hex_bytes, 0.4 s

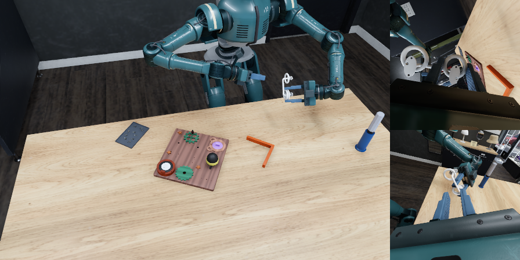R 282 777 1082, 94 29 18, 29 -42 -86, 23. L 421 876 1083, -95 25 20, 9 81 -59, 47. Base. Camera 1044, 0 72 70, 100 1 0

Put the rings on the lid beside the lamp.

80A7FF8077FD80C7FCCA66486EFB0FAF262874BAA7800800800
